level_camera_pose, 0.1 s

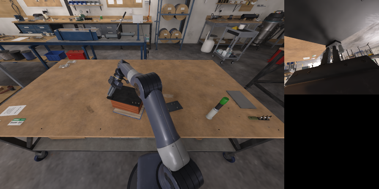R -235 489 487, -49 73 -47, 67 -2 -74, 10. Base. Head 0 45. Camera 697, 0 71 70, 100 0 0
R441622372451573453567498426010 B500500500 E500500

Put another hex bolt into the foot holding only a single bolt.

R442622372
